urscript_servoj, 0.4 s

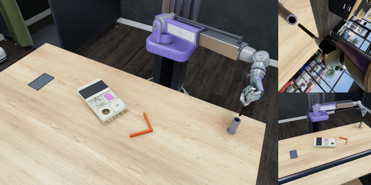R joints -63 100 246 -57 -67 -29, 575 623 283, 79 -54 -30, 45 83 -32, 0, tips 34 66 101, 19 32 75, 6 29 74, -8 26 70, -19 28 65. Torso joints 520. Base. Camera 1409 559 1021, -61 -35 -71, -50 87 1
servoj([-1.1042, 1.7536, 0.246, -0.9982, -1.1729, -0.5052])
rq_move(255)
set_thumb([0.034, 0.066, 0.101])
set_index([0.019, 0.032, 0.075])
set_middle([0.006, 0.029, 0.074])
set_ring([-0.008, 0.026, 0.070])
set_little([-0.019, 0.028, 0.065])
set_torso([0.520])
set_base([0.000, 0.000, 0.0000])

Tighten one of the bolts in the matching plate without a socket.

servoj([-1.0426, 1.7692, 0.242, -0.9677, -1.1829, -0.5409])
set_thumb([0.033, 0.070, 0.099])
set_index([0.020, 0.031, 0.052])
set_middle([0.006, 0.028, 0.073])
set_ring([-0.008, 0.026, 0.068])
set_little([-0.017, 0.029, 0.064])
